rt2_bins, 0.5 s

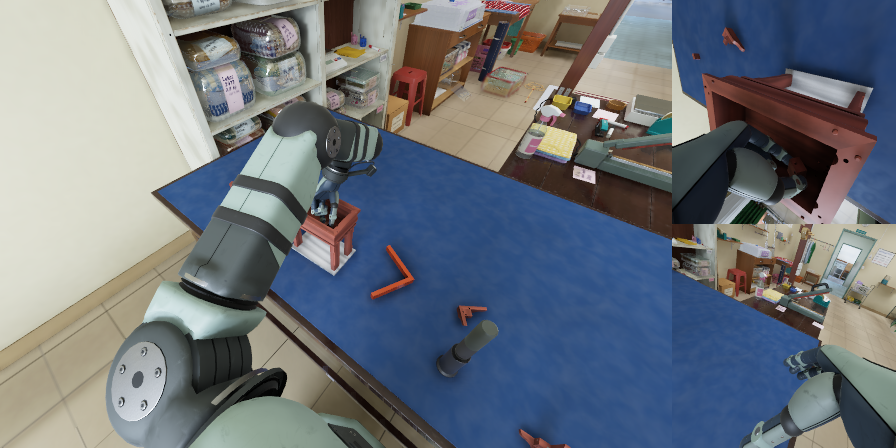R 522 -505 1083, 0 50 -87, 100 0 0, 81, tips 13 -10 103, 18 89 104, 3 89 105, -11 90 102. L 462 363 931, -54 -50 -68, 4 -82 57, 8, tips 12 -25 105, 13 -53 106, 6 -36 62, -8 -34 55. Base. Head 39 48. Camera 116 48 1443, 52 43 -74, 63 -77 0

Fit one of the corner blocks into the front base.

0 128 128 128 128 128 128 0 128 128 128 128 128 128 128 128 128 128 128 128 124 120 118 130 130 127 241 128 128 128 128 128 128 128 128 128 128 128 128 128 128 128 128 128
